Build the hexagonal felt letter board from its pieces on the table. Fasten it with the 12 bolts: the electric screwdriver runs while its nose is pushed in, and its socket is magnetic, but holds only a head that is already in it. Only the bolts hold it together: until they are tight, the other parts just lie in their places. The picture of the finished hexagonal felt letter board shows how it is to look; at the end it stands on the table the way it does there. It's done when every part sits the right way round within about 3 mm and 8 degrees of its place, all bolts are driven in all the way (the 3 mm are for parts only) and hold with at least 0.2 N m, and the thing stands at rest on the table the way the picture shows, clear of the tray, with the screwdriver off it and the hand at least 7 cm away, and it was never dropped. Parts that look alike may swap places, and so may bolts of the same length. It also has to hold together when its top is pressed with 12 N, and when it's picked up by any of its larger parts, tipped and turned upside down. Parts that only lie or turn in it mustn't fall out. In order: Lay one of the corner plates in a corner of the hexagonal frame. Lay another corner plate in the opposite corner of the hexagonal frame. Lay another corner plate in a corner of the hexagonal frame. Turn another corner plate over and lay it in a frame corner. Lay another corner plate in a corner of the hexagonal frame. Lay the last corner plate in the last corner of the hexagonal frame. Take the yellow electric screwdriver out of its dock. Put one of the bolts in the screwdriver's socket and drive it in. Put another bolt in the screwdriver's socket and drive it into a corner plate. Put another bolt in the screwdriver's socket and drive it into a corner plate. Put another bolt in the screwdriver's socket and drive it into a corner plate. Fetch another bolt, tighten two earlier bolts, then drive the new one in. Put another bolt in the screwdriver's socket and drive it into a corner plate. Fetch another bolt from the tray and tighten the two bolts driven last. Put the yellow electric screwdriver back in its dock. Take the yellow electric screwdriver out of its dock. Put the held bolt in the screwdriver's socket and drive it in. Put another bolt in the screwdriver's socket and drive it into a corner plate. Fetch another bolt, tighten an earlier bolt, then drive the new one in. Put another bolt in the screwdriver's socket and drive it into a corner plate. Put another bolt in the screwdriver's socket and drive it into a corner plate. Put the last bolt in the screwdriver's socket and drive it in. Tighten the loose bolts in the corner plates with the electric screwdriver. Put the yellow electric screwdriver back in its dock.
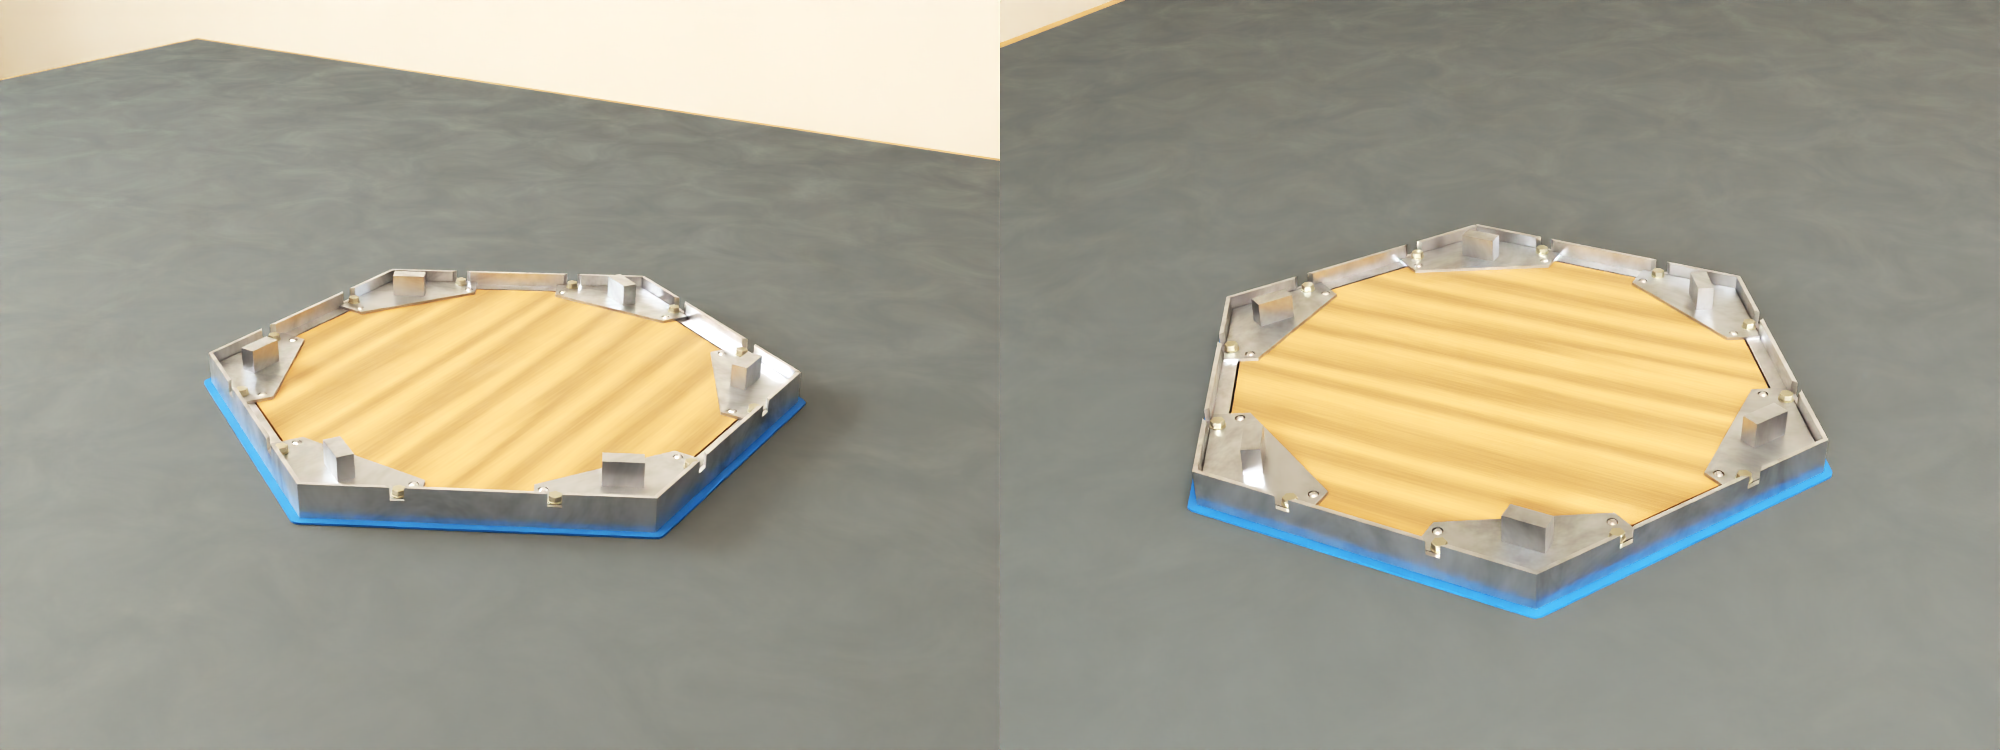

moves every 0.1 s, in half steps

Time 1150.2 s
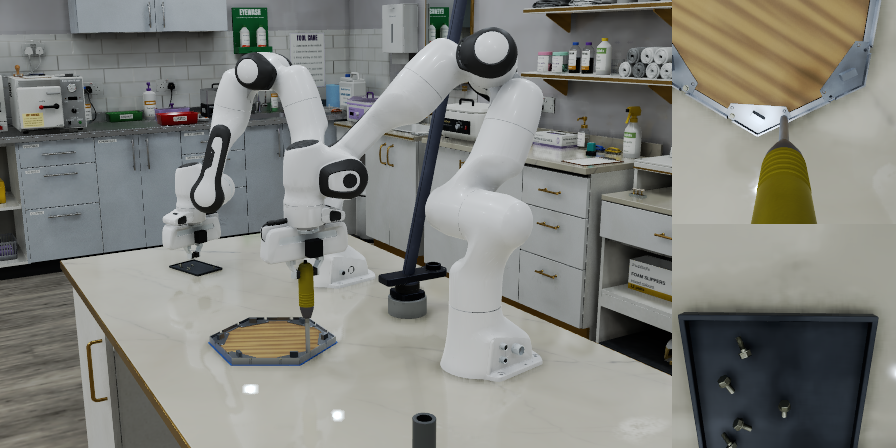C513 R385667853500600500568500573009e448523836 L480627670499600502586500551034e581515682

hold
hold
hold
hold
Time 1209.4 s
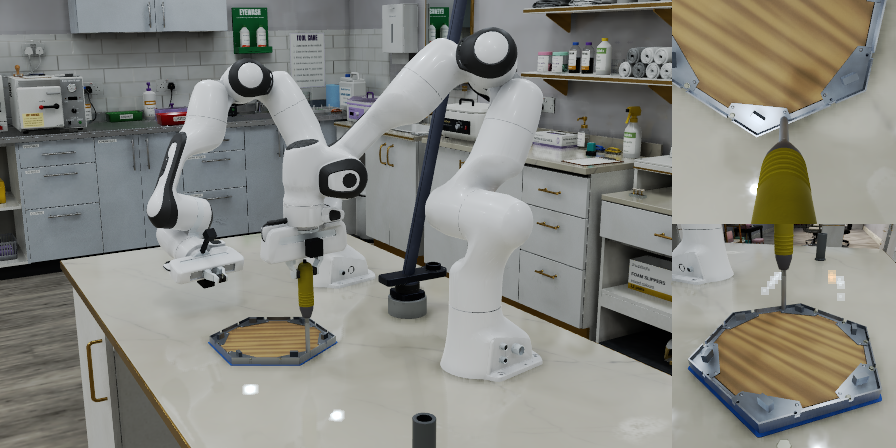C513 R425649737562525426423500436002e434530812 L480627670499600502584500555034e581515682

hold
L500498500
L500496500
L499488502
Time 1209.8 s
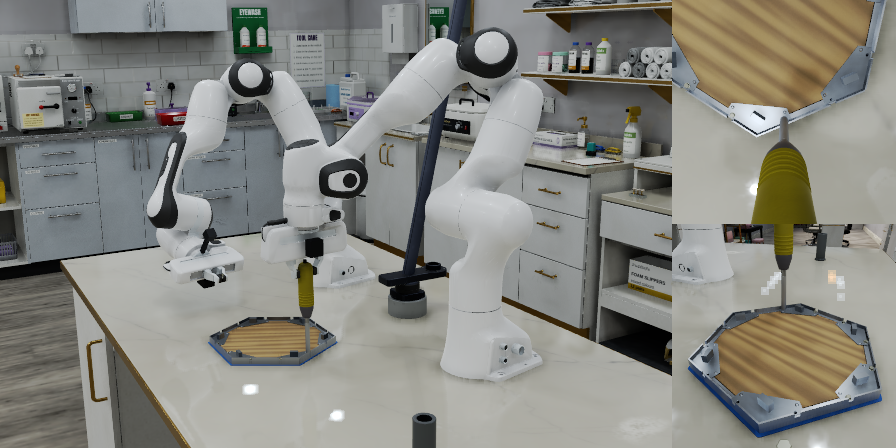C513 R425649737562525426423500436002e434530812 L480627670499600502584500555034e581515682

L499478502
L499472502
L500472500e521510515
L499474502
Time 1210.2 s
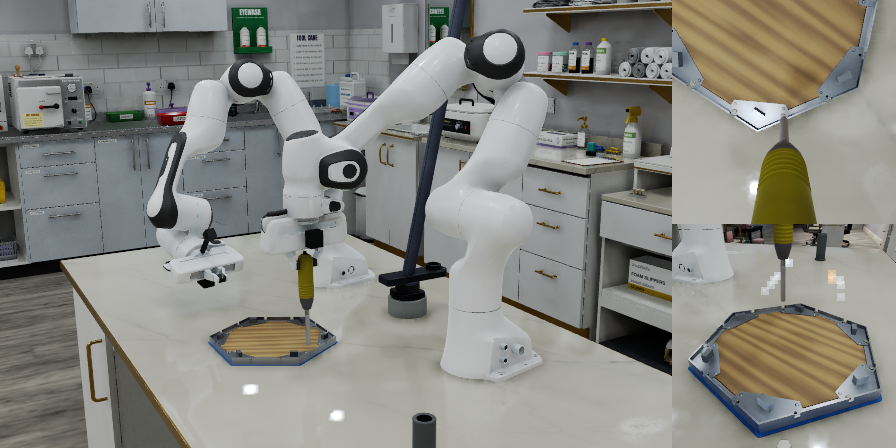C513 R425649737562525425423500436002e434530812 L480621671499600502584500555034e585517684

L497480501
L497488501
L498494499
hold
hold
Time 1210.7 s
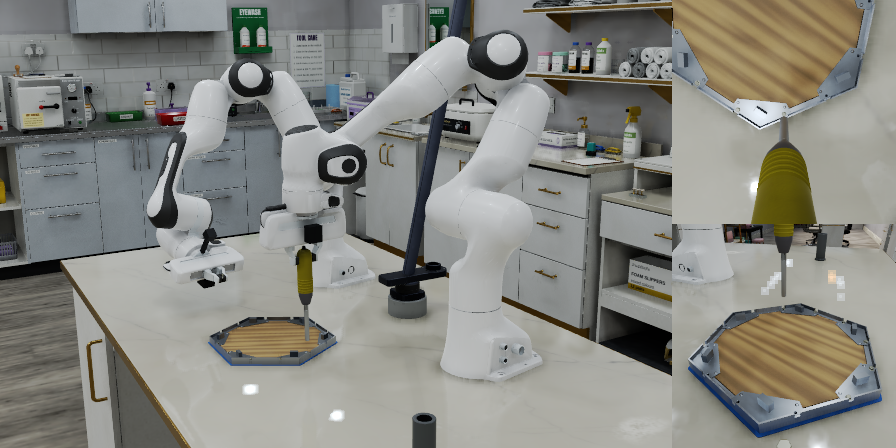C513 R425649737562525426423500436002e434530812 L480619671499600502584500555034e587517685

hold
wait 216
L495498497500498500500
L487498494500496500500
L474498485500490500500
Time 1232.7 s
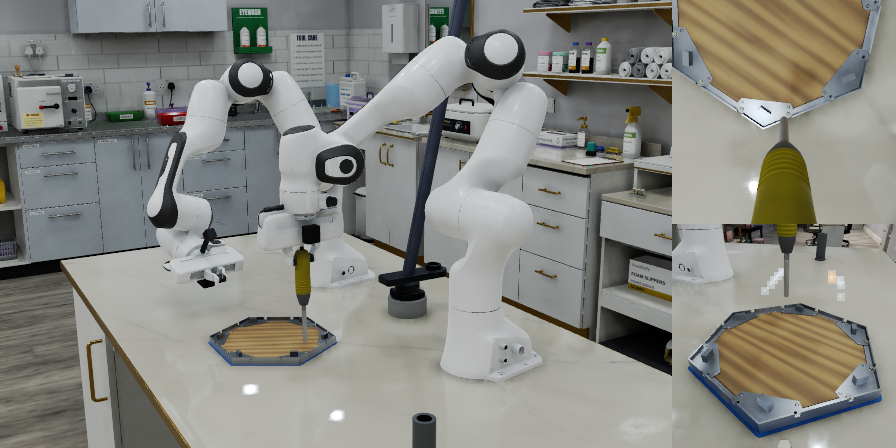C513 R425649737562525426423500436002e434530812 L478620670499600502582500557034e585517685

L460498478502486501500
L451498473502484501500
L451498473502482501500
L460498478501486503500
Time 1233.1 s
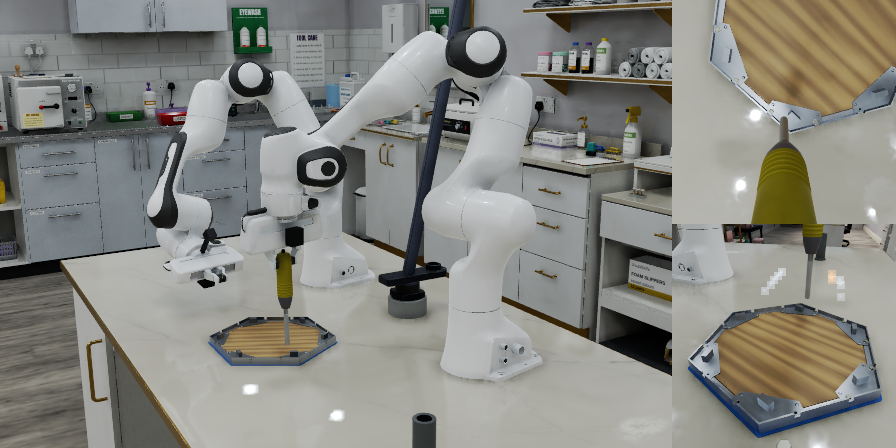C513 R425649737562526426423500436002e434529812 L468619664498600503574499567034e574514680

L471498486499490502500
L483498494e483500498
hold
hold
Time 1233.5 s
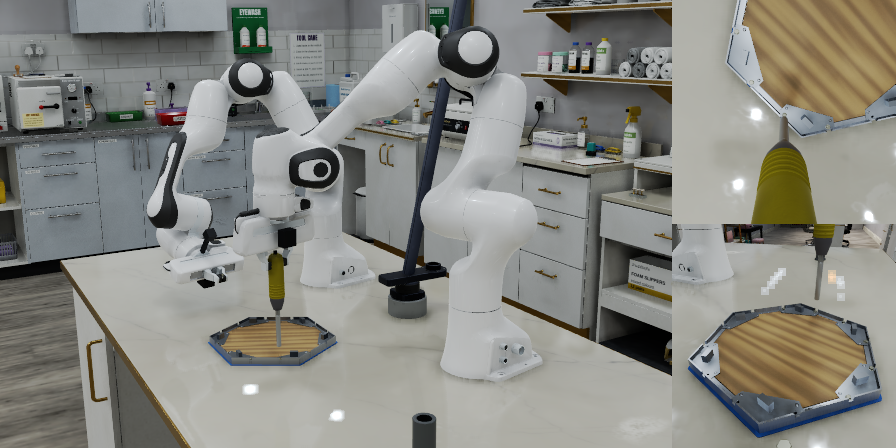C513 R425649737562525426423500436002e434530812 L465620663498600502572500569034e569513679

hold
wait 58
L501504498
L504514497
L505518498
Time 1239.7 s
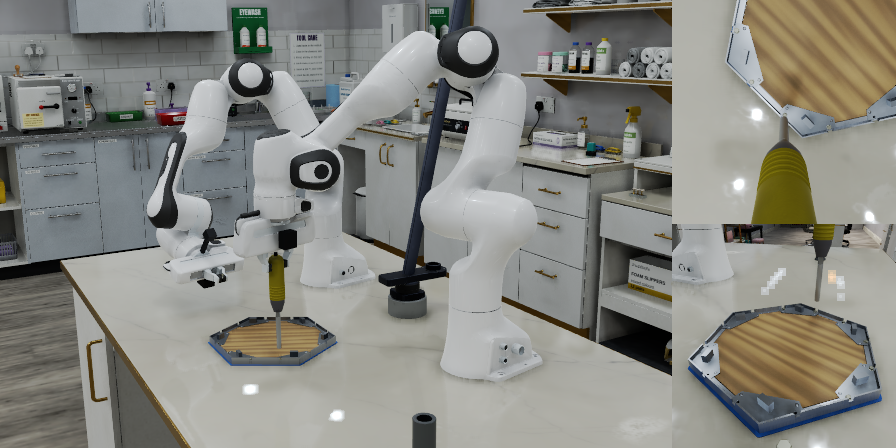C513 R425649737562525426423500436002e434530812 L465621662498600502572500569034e569513678

L502516501
L500514500
L500514500
L500510500
